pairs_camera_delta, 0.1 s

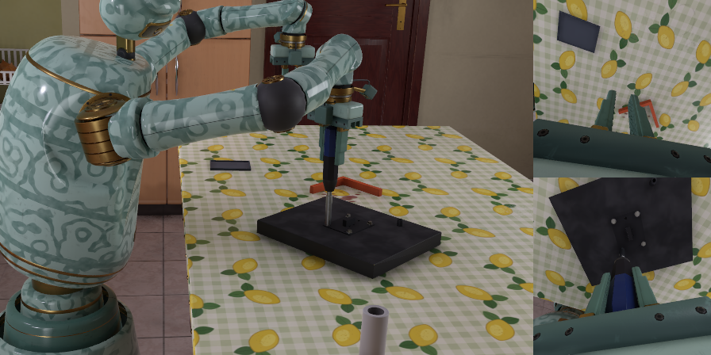R 137 -43 1532, -4 95 31, 69 25 -68, 31. L 64 -233 1973, -4 95 31, 98 -2 19, 20. Base. Camera 617, 4 -95 -31

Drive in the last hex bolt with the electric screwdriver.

R: position x=-1 y=+3 z=+0 rotation rx=+0.0 ry=+0.8 rz=+0.3 grip=-8 | L: position x=+0 y=+0 z=+0 | base forward=+0 left=+0 turn_left=+0.0
